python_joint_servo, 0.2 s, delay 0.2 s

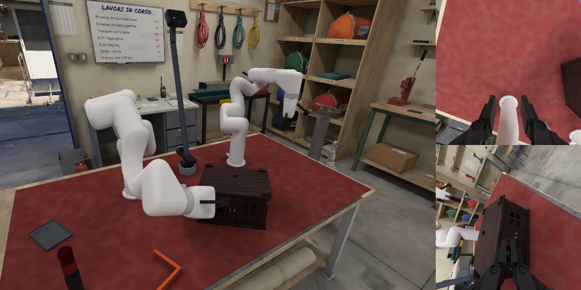R joints -29 25 28 103 53 77 -63, 580 -169 235, -11 89 -44, 55 -32 -78, 6. L joints 30 -55 -35 132 -29 96 35, 299 470 330, 0 0 -100, 50 -87 0, 40. Camera 1111 -556 762, -74 52 -42, 55 83 5
right.servo_j([-0.498, 0.434, 0.482, 1.804, 0.934, 1.348, -1.100])
right.gripper.move(0.006)
left.servo_j([0.525, -0.961, -0.615, 2.306, -0.500, 1.683, 0.604])
left.gripper.move(0.040)

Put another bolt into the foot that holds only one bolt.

right.servo_j([-0.452, 0.531, 0.624, 1.811, 1.071, 1.222, -1.438])
right.gripper.move(0.000)
